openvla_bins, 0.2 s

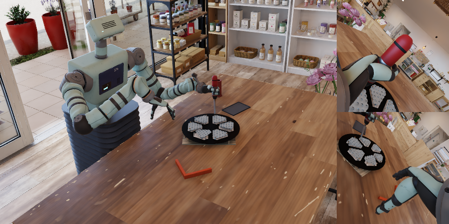R -27 24 1606, 7 88 48, 100 -5 -6, 81, tips 13 -11 103, 18 87 105, 3 89 105. L 256 -95 1827, 14 46 -88, -99 5 -13, 0, tips 29 -53 86, 17 -30 58, 5 -30 57. Base. Camera 1007, -7 -87 -48

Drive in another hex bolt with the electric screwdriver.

128 128 128 128 128 128 255 128 128 128 128 128 128 128 128 128 128 128 128 128 128 128 0 128 128 128 128 128 128 128 128 128 128 128 128
